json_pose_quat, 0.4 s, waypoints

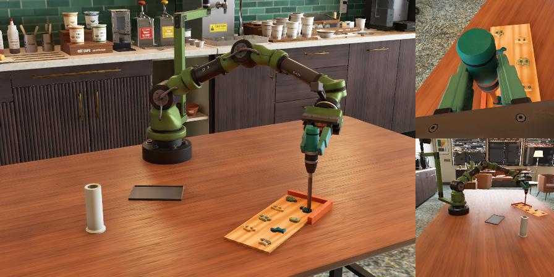R 523 -309 182, -14 -85 -52, -99 17 -1, 32. Camera 664 -1599 605, -29 91 -30, 95 31 0
{"arm": {"position": [0.523, -0.309, 0.182], "rotation": [0.374, 0.559, -0.667, 0.321], "gripper": 0.032}}

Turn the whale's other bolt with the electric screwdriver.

{"arm": {"position": [0.522, -0.309, 0.179], "rotation": [0.372, 0.561, -0.668, 0.318], "gripper": 0.000}}
